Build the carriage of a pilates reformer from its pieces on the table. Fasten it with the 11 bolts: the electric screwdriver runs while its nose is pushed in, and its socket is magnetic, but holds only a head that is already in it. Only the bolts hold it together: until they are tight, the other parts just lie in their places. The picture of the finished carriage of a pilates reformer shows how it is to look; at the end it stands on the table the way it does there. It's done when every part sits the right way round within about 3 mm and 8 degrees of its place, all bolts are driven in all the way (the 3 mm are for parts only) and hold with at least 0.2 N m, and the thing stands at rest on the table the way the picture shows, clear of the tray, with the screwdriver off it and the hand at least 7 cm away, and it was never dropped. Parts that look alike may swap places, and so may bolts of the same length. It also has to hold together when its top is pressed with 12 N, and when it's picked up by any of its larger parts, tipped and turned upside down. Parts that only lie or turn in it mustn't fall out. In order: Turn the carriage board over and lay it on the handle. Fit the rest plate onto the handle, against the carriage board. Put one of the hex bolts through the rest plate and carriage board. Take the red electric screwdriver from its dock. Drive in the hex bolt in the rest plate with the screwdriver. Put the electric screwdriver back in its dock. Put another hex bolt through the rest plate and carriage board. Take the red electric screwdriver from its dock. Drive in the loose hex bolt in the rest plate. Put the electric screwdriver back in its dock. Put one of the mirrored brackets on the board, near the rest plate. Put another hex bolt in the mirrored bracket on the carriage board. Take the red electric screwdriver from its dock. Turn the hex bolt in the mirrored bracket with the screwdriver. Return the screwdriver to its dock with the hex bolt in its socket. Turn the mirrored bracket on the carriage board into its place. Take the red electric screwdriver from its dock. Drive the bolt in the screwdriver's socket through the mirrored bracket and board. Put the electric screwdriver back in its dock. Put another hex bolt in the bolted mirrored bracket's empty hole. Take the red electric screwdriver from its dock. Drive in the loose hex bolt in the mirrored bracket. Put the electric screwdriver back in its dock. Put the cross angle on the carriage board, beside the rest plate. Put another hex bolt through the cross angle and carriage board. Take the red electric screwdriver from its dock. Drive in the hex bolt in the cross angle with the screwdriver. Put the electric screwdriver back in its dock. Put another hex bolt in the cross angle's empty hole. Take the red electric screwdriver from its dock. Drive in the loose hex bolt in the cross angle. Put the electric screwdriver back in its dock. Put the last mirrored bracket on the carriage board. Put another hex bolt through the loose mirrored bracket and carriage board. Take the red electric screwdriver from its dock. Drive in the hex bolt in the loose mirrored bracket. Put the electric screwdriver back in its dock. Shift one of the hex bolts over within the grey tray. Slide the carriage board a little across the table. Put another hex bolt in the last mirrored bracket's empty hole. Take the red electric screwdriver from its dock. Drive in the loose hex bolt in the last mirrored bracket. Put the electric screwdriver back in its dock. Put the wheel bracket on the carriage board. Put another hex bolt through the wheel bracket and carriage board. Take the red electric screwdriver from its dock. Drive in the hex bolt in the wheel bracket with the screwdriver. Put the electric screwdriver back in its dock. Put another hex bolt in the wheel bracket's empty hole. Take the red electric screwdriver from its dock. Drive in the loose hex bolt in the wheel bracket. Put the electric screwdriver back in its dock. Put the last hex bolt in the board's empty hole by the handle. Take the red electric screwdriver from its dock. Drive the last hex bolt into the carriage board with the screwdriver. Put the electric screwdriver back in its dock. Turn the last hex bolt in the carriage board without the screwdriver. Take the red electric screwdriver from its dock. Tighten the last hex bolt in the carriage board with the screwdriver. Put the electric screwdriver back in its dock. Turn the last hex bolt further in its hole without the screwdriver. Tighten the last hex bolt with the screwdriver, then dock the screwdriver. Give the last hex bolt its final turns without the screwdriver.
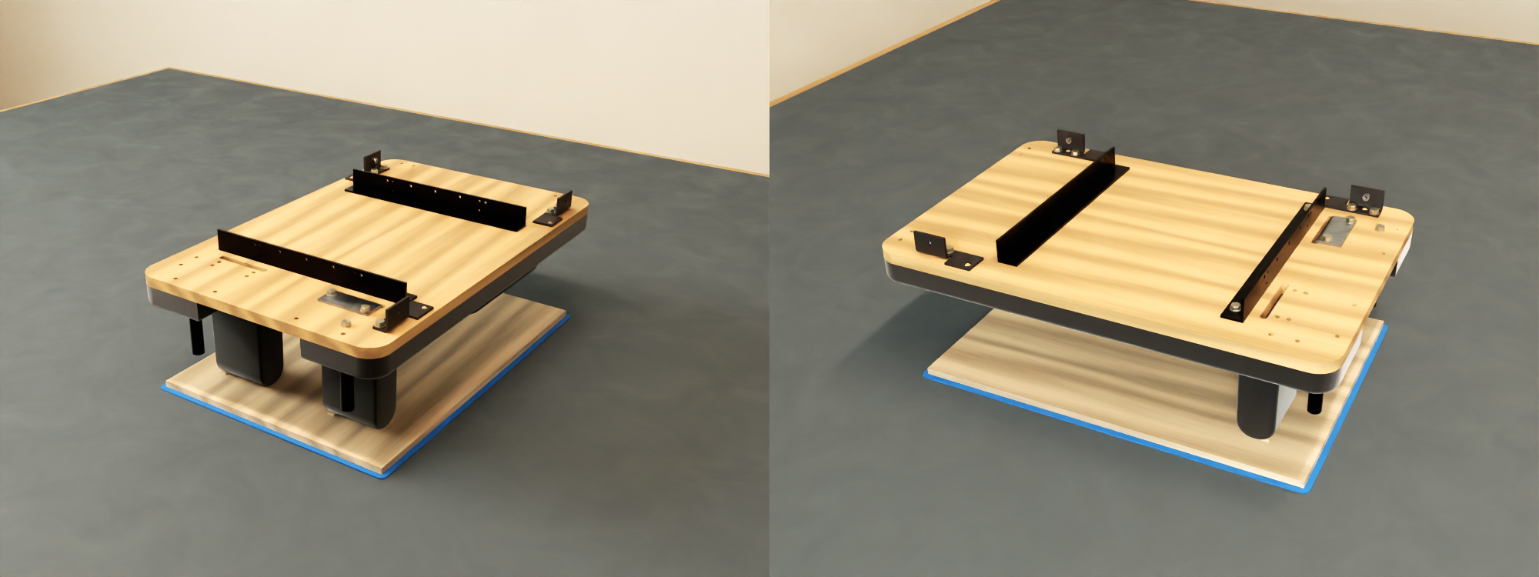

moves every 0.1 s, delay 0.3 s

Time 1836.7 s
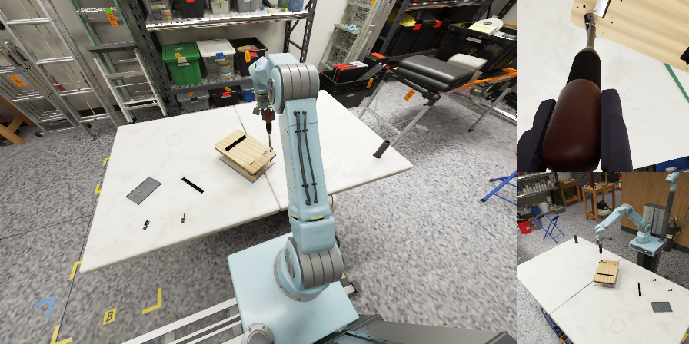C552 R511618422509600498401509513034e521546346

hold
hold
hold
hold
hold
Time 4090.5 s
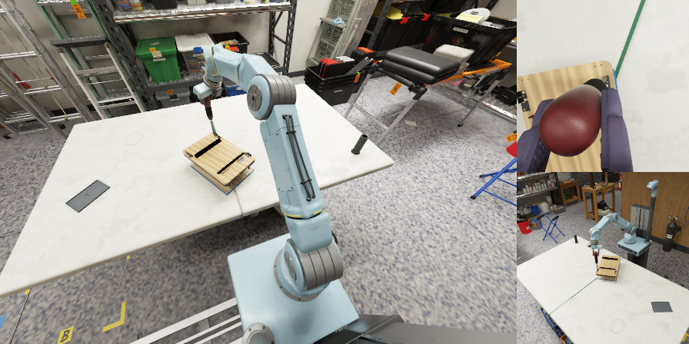C552 R447599434462587531564501577035e510552349

R500505500
hold
hold
hold
R499506500
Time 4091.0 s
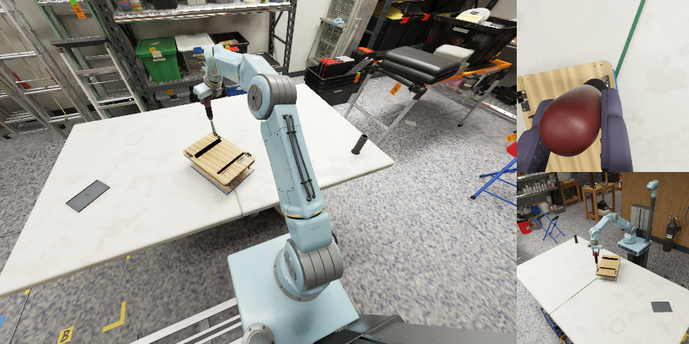C552 R447599434462587531564501577035e510552350

hold
hold
hold
hold
hold
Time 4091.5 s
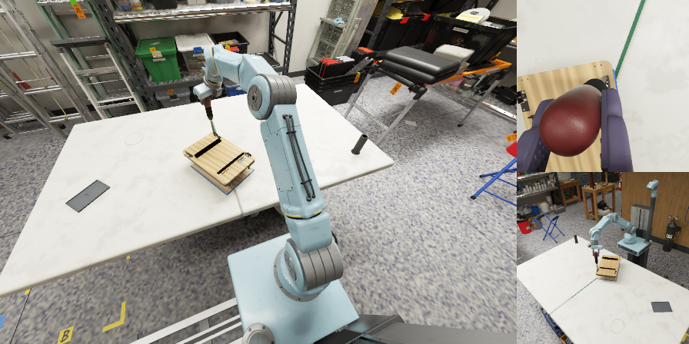C552 R447599434462587531564501577035e510552349

R499506500
hold
hold
hold
R500506501
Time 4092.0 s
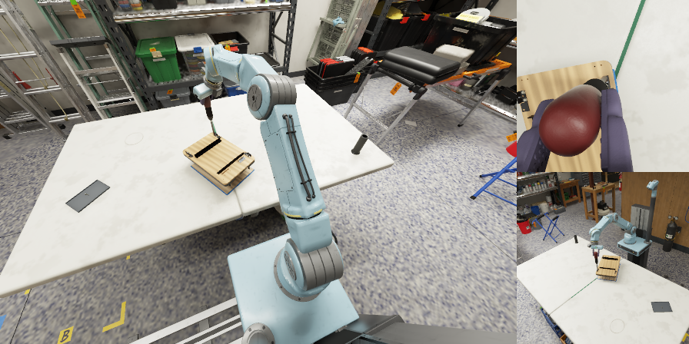C552 R447600434462587531564501577035e510552349

hold
R500505500
R500505500
hold
hold
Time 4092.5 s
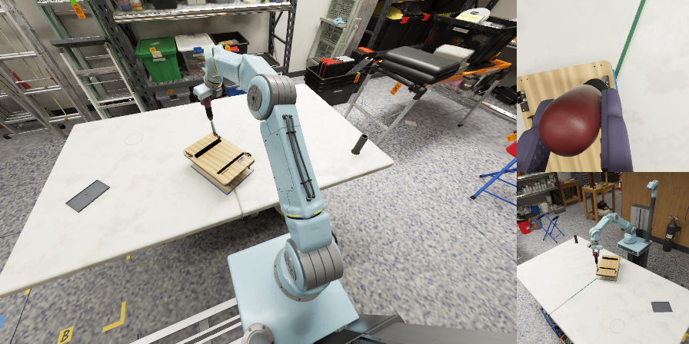C552 R447600434462587530564501577035e510552350

hold
hold
R500506500
hold
R500505500
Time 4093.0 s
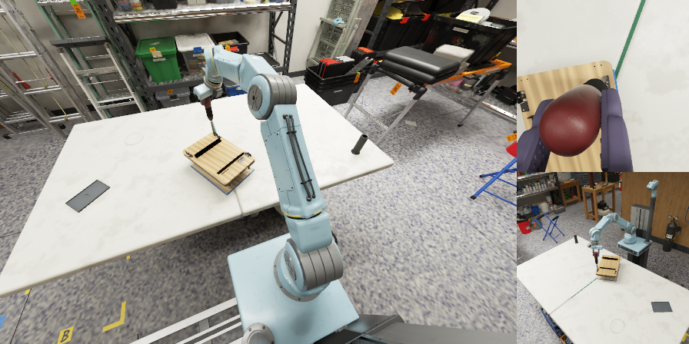C552 R447600434462587531564501577035e510552349

hold
hold
R499506500
hold
hold
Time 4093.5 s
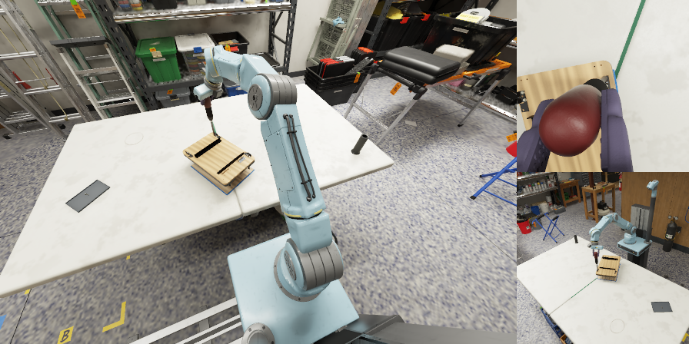C552 R447600434462587531564501577035e510552349

R500506501
hold
hold
hold
hold
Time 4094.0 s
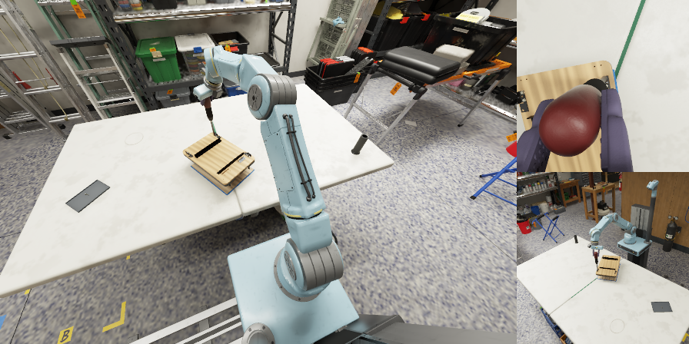C552 R447600434462587531564501577035e510552350

hold
hold
hold
hold
hold
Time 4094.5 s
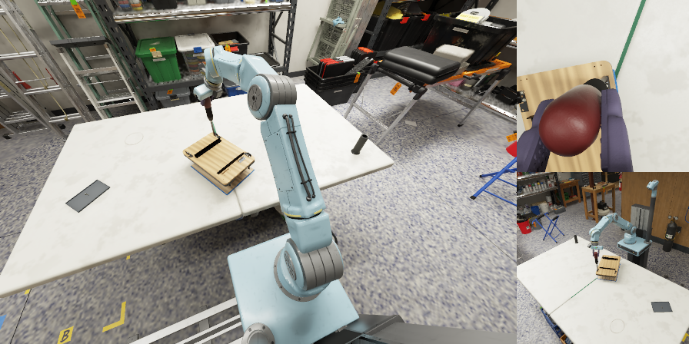C552 R447600434462587530563501577035e510552350

hold
hold
hold
hold
hold
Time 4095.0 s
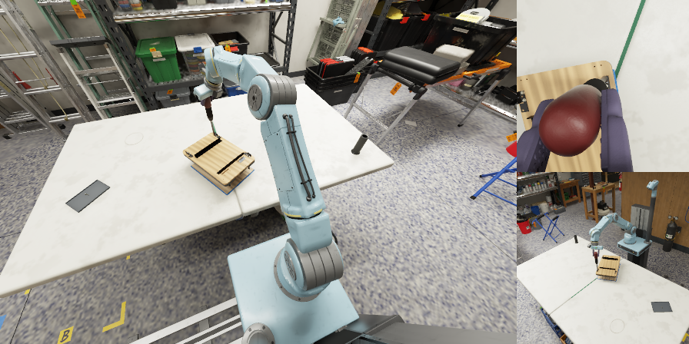C552 R447600434462587530564501577035e510552350

hold
hold
hold
hold
hold
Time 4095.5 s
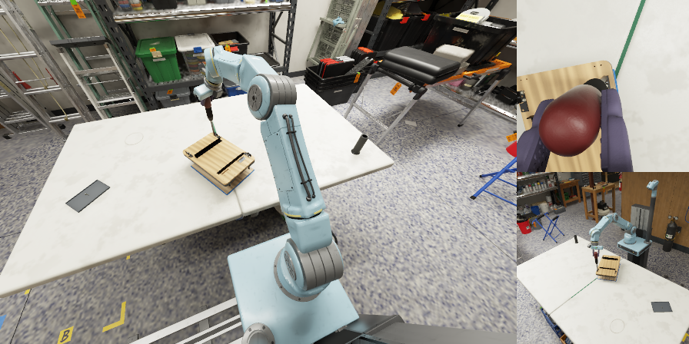C552 R447600434462587530564501577035e510552350

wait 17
R500504500
R499502500
R499500501499499499500
R499500501499497499500
R499500500500497500500
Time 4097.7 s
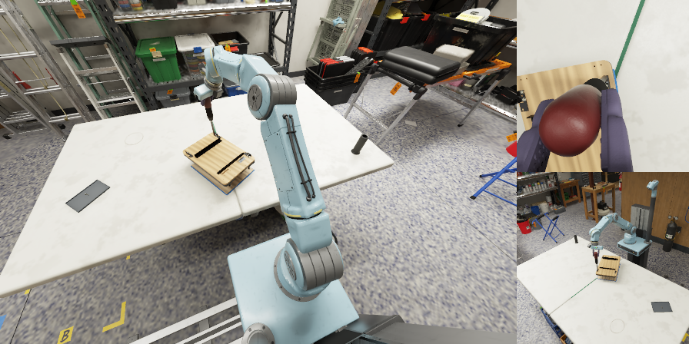C552 R448600434462587530564501577035e510552350

R499499499500497500500
R498498499500497500500
R498497499
R499497498
R499496499
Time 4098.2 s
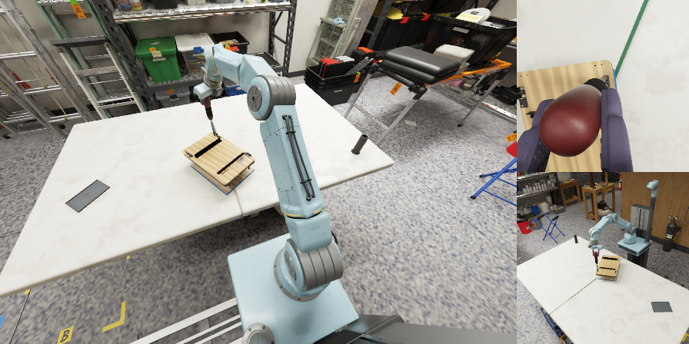C552 R447599434461588528560501580035e510553350

R500496499499500501500
R500496499
R501497499
R501497500
hold
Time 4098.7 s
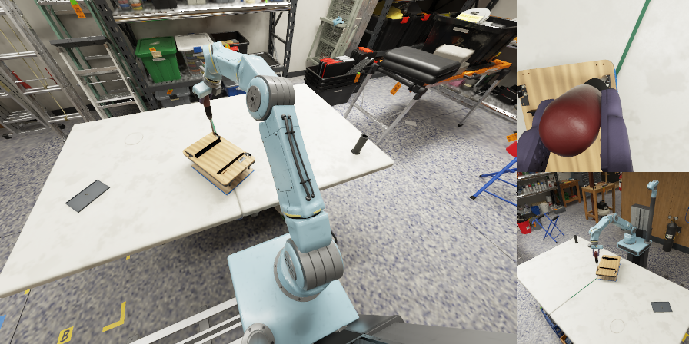C552 R446598433461588528560501580035e509553350

hold
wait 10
R500498500
R500495500
R500492500
R501490500
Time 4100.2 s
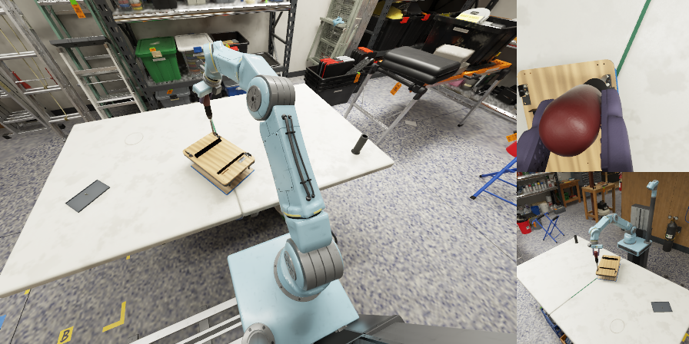C552 R447598433461588528560501580035e509553350

R501491500
hold
R500498500
R500499500
hold
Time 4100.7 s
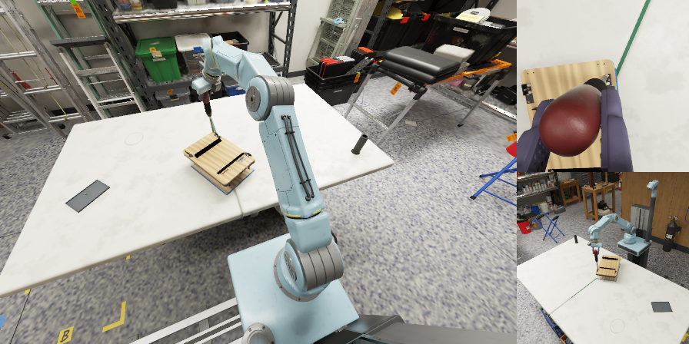C552 R447594434461588528560501580035e509553350

hold
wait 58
R500497500
R500491499
R503486499500498499500
R513482499502493496500
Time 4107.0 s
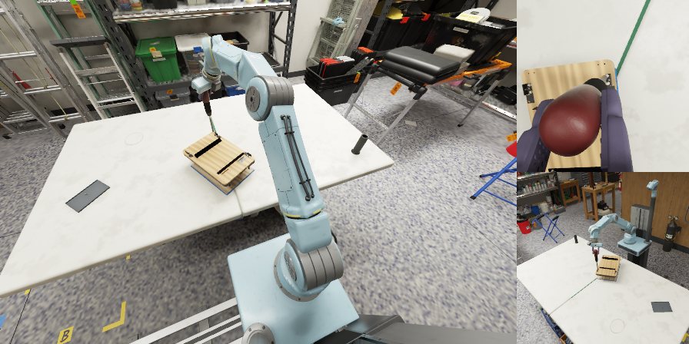C552 R447594434461588528560501580035e509553350

R526484499504487493500
R540489497506481490500
R549496496506476487500
R554500495506474485500e530488495
R555502495505473485500
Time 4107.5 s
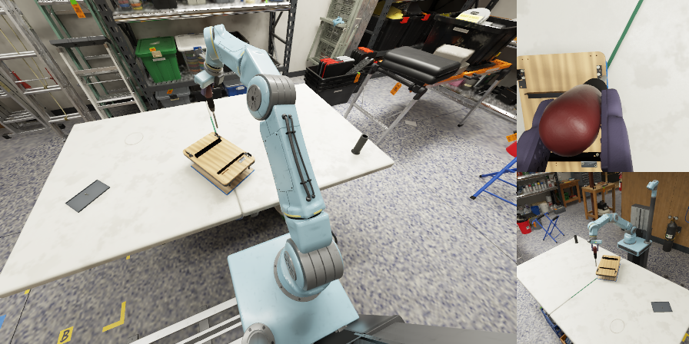C552 R453587433463589527551495586035e511552349

R557500495504471486500
R557499495504471486500
R557501494503471486500
R558501494502471486500
R560501496501471486500
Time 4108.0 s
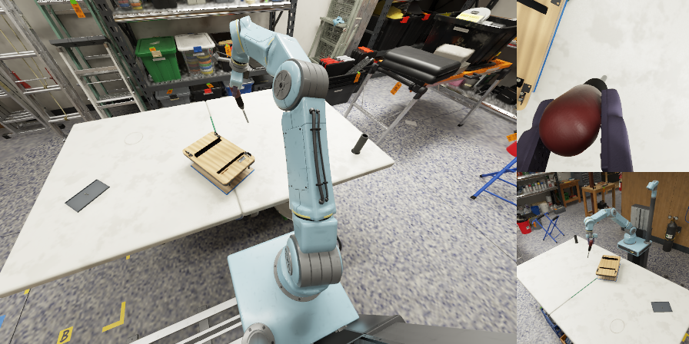C552 R481586431476595522500477597035e526544345

R559500496500471487500
R558499495500471487500
R558499494499470487500e525497495
R556499494498470488500
R556500495497470488500
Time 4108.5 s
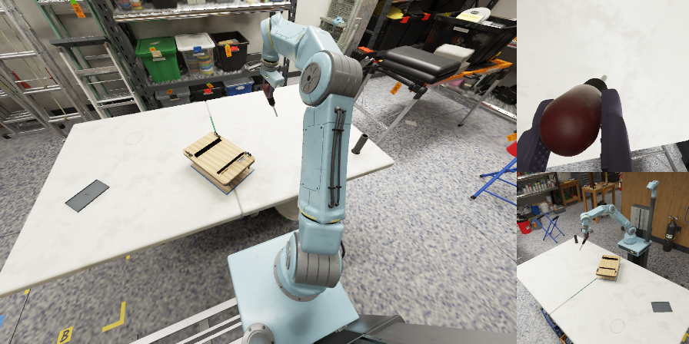C552 R513587428490598516444481580035e540539341

R555498495497470488500
R554497496496470489500
R555498497495470489500
R555500497494470489500
R556501495493470489500
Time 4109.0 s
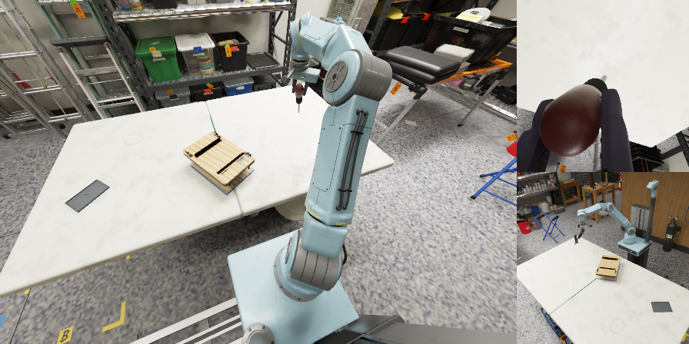C552 R544587424505599511407500536035e552539338

R557501495493470490500
R556499496492470491500e520508500
R555499496491471491500
R557499496490471491500
R557498496489471491500
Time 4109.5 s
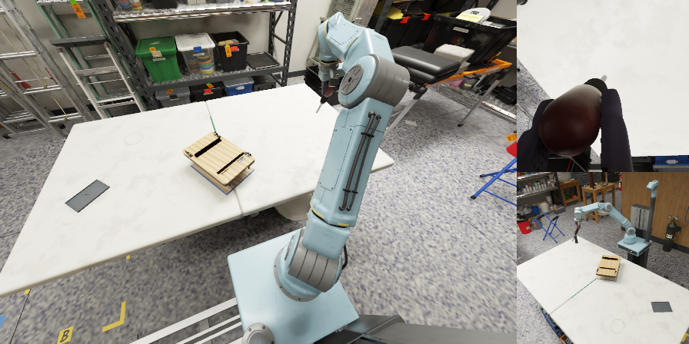C552 R575587422519598506404520479035e561541338

R556499497489471491500
R555500496488471492500
R556499494487471493500
R556498493487472493500
R550498494487475494500
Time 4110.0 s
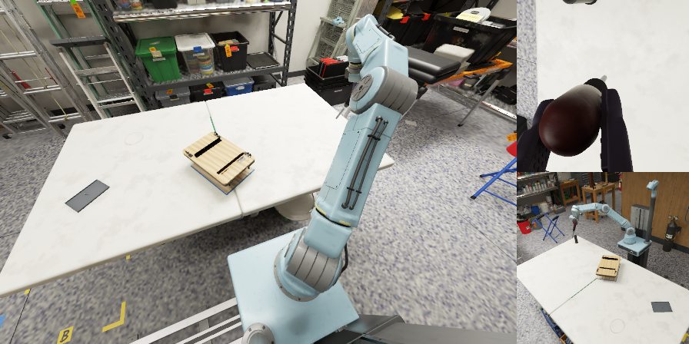C552 R606587420533594500434523428035e571548341

R543499496488478494500
R533503498491484496500
R523504498493489497500
R512505499496494498500
R503505500499497499500
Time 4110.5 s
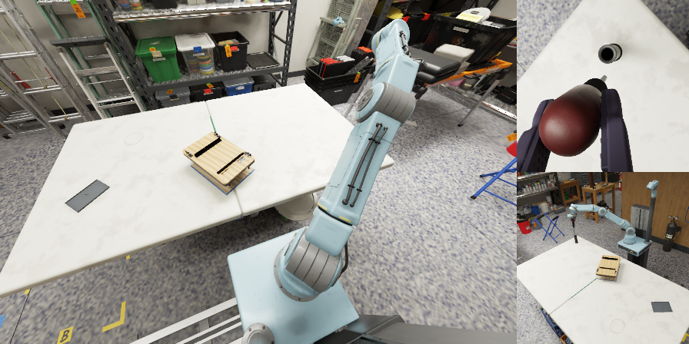C552 R634587416545589496479507403035e579558345

R500503500
R500502500
hold
hold
hold
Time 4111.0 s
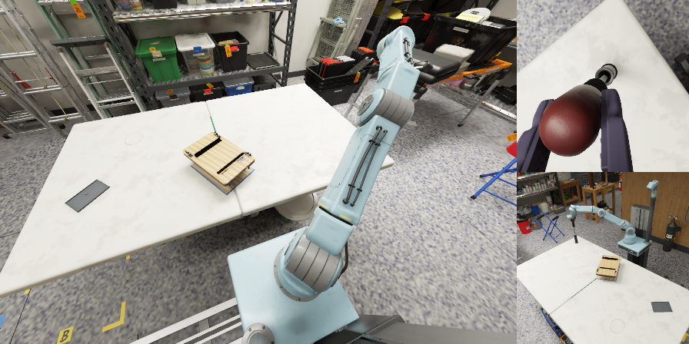C552 R640589416548588496490501400035e581561346

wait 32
R500503501
R500510502
R500519501e507500495
R499527500
R499532500
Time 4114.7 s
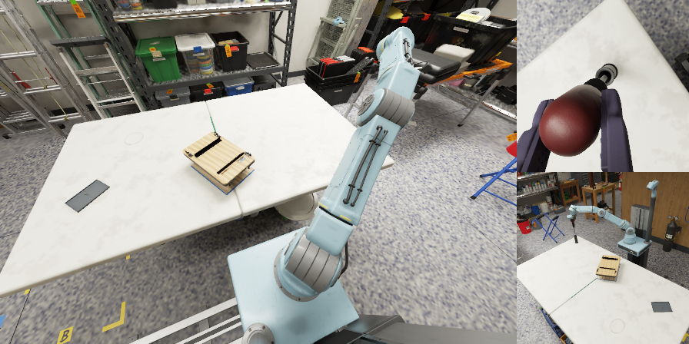C552 R640590416548588496490501401035e582561346

R499535501
R500536500
R501531499
R500524499
R501516500
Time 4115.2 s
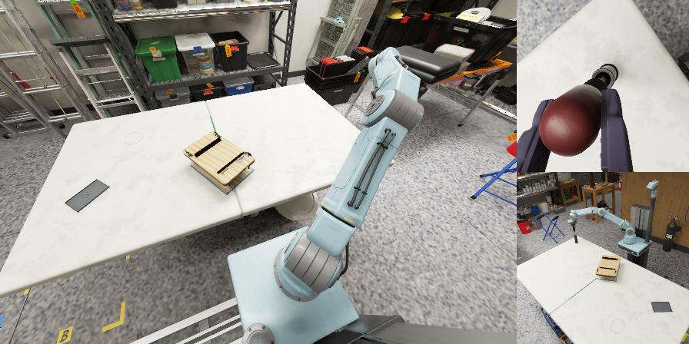C552 R640606417548588496490501401035e585561343

R500509501
R500503501500501500500
hold
hold
hold
